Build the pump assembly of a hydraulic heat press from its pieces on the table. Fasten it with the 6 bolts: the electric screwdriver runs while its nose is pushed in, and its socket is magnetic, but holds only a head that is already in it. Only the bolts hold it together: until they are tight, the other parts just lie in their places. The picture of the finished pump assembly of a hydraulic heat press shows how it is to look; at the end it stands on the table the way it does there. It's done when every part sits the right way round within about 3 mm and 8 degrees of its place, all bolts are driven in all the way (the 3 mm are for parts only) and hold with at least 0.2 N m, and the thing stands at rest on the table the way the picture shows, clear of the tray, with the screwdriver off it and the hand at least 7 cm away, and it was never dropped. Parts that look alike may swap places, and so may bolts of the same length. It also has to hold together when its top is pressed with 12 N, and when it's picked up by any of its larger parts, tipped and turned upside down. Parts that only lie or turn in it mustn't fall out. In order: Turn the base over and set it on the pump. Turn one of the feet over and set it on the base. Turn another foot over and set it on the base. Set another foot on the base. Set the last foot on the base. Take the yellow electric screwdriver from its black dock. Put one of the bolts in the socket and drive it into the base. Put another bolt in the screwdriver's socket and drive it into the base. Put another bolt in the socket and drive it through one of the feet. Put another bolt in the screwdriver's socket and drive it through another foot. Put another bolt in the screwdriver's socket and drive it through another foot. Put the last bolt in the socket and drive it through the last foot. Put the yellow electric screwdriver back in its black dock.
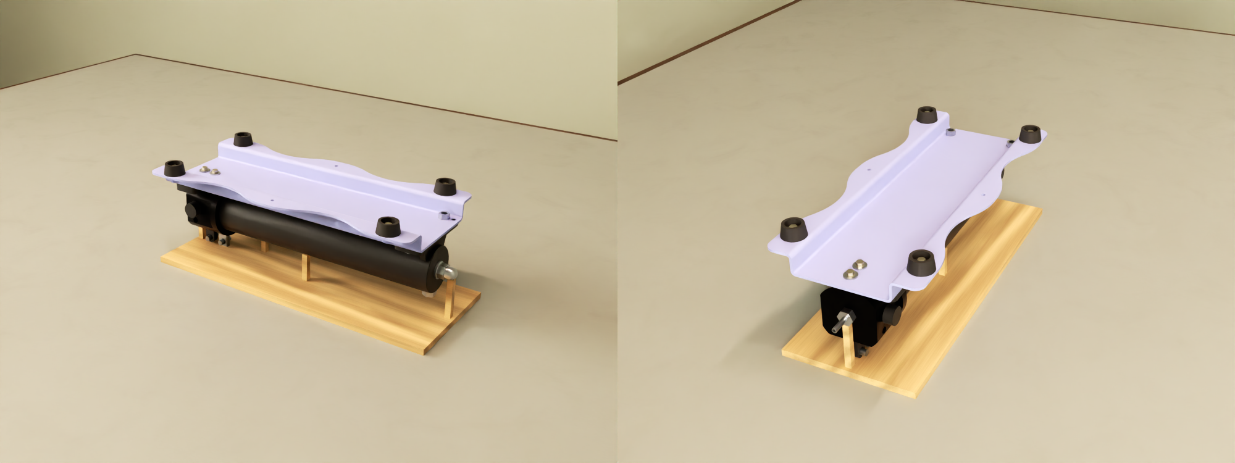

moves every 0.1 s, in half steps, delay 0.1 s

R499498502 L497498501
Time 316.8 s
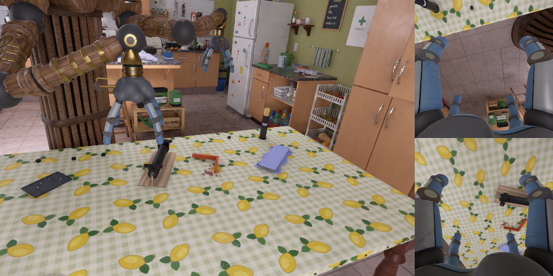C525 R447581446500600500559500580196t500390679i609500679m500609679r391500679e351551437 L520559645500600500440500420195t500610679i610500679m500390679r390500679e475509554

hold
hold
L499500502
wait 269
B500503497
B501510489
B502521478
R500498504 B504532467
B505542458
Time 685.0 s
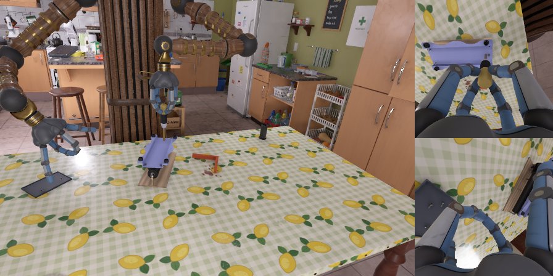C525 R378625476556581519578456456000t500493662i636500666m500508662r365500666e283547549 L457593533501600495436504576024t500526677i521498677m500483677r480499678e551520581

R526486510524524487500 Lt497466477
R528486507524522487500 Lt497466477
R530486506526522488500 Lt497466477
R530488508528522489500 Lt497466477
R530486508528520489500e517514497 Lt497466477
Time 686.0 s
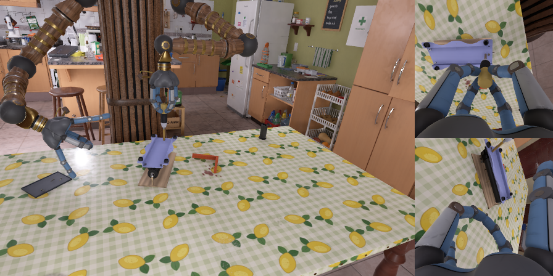C525 R394617479580554526542481411000t500493662i636500666m500508662r365500666e292558552 L458592533501600495436504576024t500526677i521498677m500483677r480499678e551520581

R515490505516508494500 L501498503t497466476
R509494504511506496500 Lt497466477r539507471
R505496503 Lt497466477r538507472
Lt497466477
R503498504 Lt497466477r539507472
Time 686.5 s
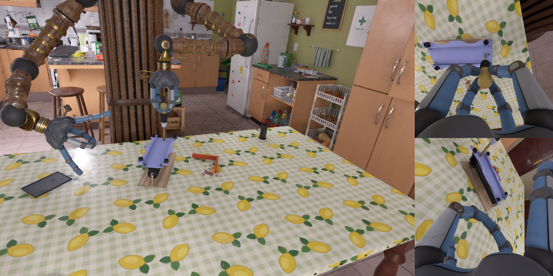C525 R397615479583549527536490407000t500493662i636500666m500508662r365500666e294560553 L458592533501600495436504576024t500526677i521498677m500483677r480499678e551520581

Lt497466476r539507471
Lt497466477r539507472
Lt497466477
Lt497466477
Lt497466477
L501496503t497466477
L501488503t497466477
L501474503t497466477i463514473r539508471
L500452500499502502500t497466477m501526484e503474488
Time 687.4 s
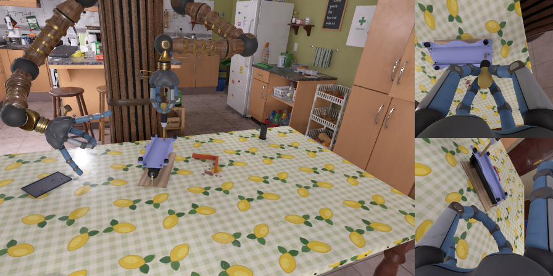C525 R397615479583549527536490407000t500493662i636500666m500508662r365500666e295560553 L458591533501600495436504576024t500527677i522499678m500483677r480499678e551520581

L496446494498508504500t497466477
L488458483493518510500t497466476
L484474472489526517500t497466476
L484486468489528519500t497466476i463513472
L484494468486528520500t497466476e515504525
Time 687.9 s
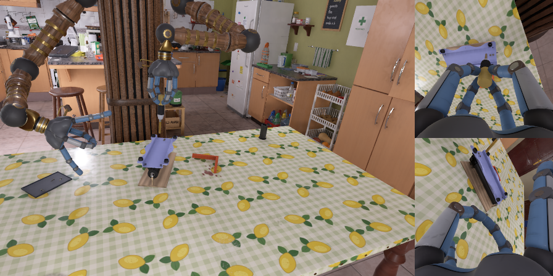C525 R397615479583548527536490407000t500493662i636500666m500508662r365500666e294560553 L455580529493599491446504584024t500527677i522499678m501483677r480499678e554515581

L484496470484528519500t497466476
L484496470482528518500t497466476
L483496467481526517500t497466476
L483496467481526517500t497466476
L484496468481526517500t497466476
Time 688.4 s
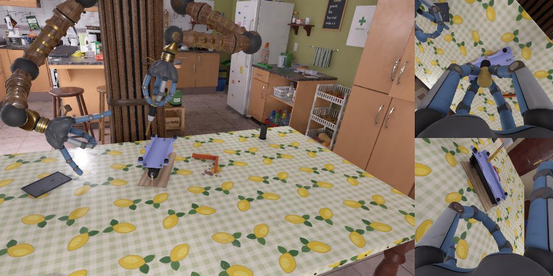C525 R397615479583549527536490407000t500493662i636500666m500508662r365500666e294560553 L449579519473594481469510595024t500527677i522499678m501483677r481499678e557518587

L484494468479526516500t497466476i463512472m499525483e507514526
L485496471477526515500t497466476
L484498472475524515500t497466477r538509472
L483498472475524515500t497466476
L481494471475524515500t497466476
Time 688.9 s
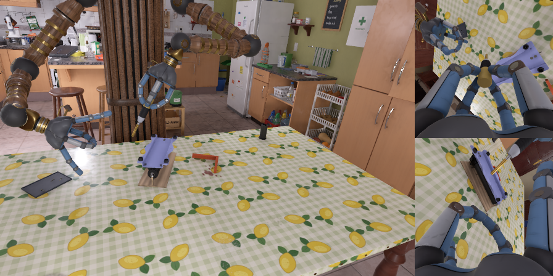C525 R397615479583549527536490407000t500493662i636500666m500508662r365500666e295560553 L444578509455585472491526596024t500527677i522499678m501483677r481499678e558522593

L480494468473522514500t497465476e497516514
L476494466473520514500t497465476
L471500464474518512500t497466476
L466506466480516510500t497466476r537509472
L458508473488508507500t497465477m499525484e476520473
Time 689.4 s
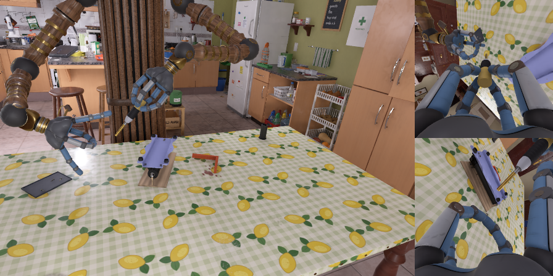C525 R397615479583549527536490407000t500493662i636500666m500508662r365500666e295559553 L437577499439571465507549587024t500527677i522499678m501483677r481499678e556527595

L457508479494502504500t497465477r538509472
L466510488t497465476
L477508493t497465477
L488506497t497465477i463511473
L494502499t497465477
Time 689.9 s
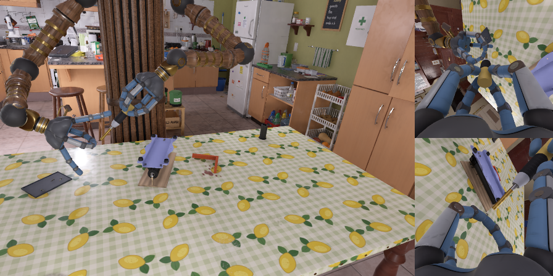C525 R397615479583549527536490407000t500493662i636500666m500508662r365500666e294560553 L427580493436567464509553584024t500527677i522499678m501483677r481499678e549531588

Lt497465477r537509473
Lt497465477
Rt500501499 Lt497465476r538509472
Lt497465476
Lt497465476
Lt497465477r537510473
Lt497465477
Lt497465476
Lt497465476
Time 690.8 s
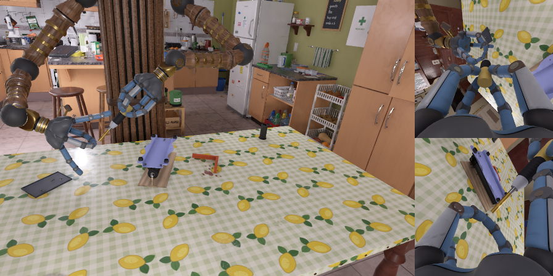C525 R397615479583549527536490407000t500493662i636500666m500508662r365500666e294560553 L426581492436567464509554584024t500527677i522499678m501483677r480499678e549532588

Lt497465476
Lt497465476
Lt497465476r537510472
Lt497465476
L500498504t497465476
L497500505499500502500t497465476
L494502508t497465476
L492502507499500502500t497465476
L492502507t497465476
L496502505t497465476
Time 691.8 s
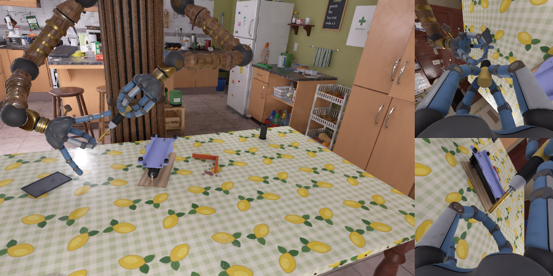C525 R397615479583549527536490407000t500493662i636500666m500508662r365500666e294560553 L424582493435567464508554584024t500527677i522499678m501483677r480499678e548533588

L499500502t497465476
L499500502t497465476
L497502501503498504500t497465476
L497502501512488508500t497465476
L499502502519478511500t497465476r537510473e488518505
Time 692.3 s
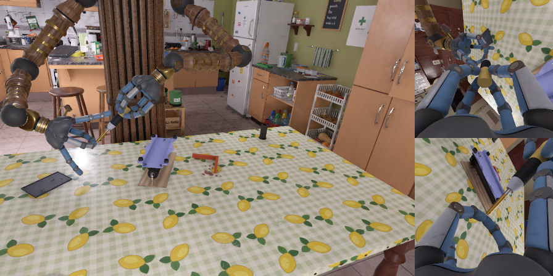C525 R397615479583549527536490407000t500493662i636500666m500508662r365500666e294560553 L423583493435566464507553584024t500527677i522499678m501483677r481499678e547534588

L501500503523474513500t497465476
L501500503523474513500t497465476m499525484
L501502503523474513500t497465476
L501500503523476513500t497465476
L501500503523476511500t497465476r536510474
